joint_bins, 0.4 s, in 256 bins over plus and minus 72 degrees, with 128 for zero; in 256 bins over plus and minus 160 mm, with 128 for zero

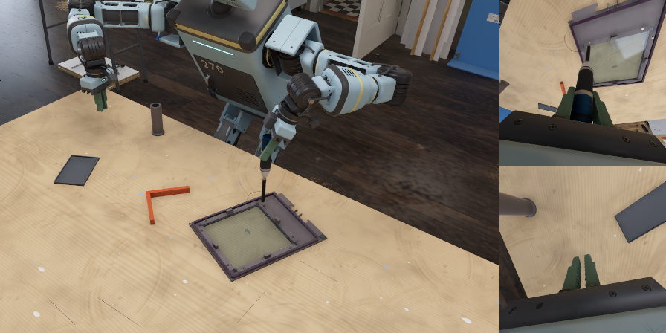R joints 124 55 -93 118 92 -89 142, 455 -251 133, 0 0 -100, 99 17 0, 9. L joints 90 93 -48 123 106 -74 -20, 421 385 210, 28 -34 -90, 77 64 -1, 30. Torso joints 363. Base. Camera 1368 994 989, -66 -46 -59, -59 81 4

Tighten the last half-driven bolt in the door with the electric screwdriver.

128 128 128 128 128 128 128 22 127 128 128 128 128 129 128 0 128 128 128 128
